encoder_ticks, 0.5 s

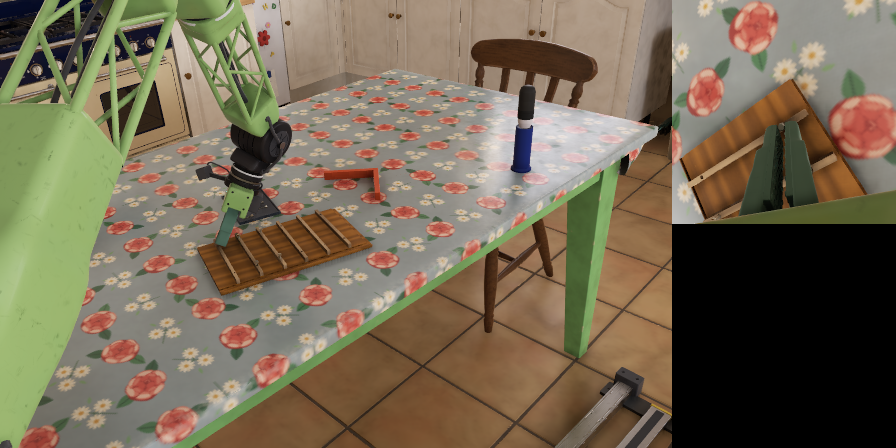R joints 7 53 98 30 52 -129, 840 -2 15, -25 43 -87, 97 19 -18, 6. Torso joints 609. Base. Camera -150 -360 633, 86 10 -50, 8 -99 -7
2129,2654,3158,2388,2639,582,6,609,0,0,2048

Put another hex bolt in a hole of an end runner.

2129,2659,3157,2389,2636,580,0,609,0,0,2048
